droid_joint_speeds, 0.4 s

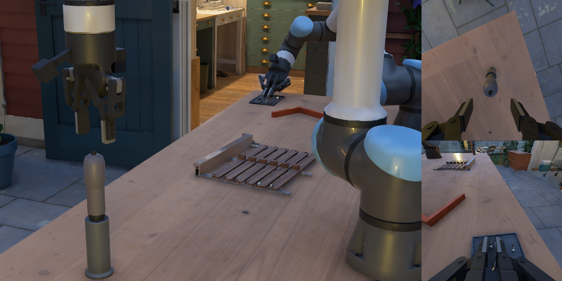R joints -52 40 87 83 55 30, 596 -659 39, 11 81 -57, 99 -13 0, 11. L joints -42 1 103 104 90 25, 511 643 256, 0 0 -100, 92 -39 0, 63. Camera 13 1418 513, 35 -89 -29, -93 -37 1

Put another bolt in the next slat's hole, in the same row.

[0.00, 0.01, 0.03, 0.04, 0.00, 0.00, 0.87, 0.00, 0.00, 0.00, 0.00, 0.00, 0.00, 0.27]
